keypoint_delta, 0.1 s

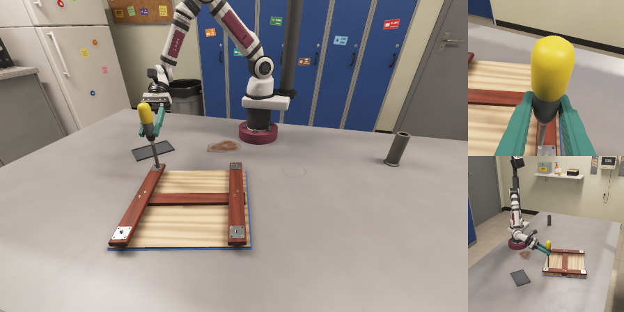R -250 263 569, -3 49 -87, -100 0 3, 29. Camera 434, -1 52 85, 100 2 0

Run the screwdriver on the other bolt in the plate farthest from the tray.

R501507503470500501528500499
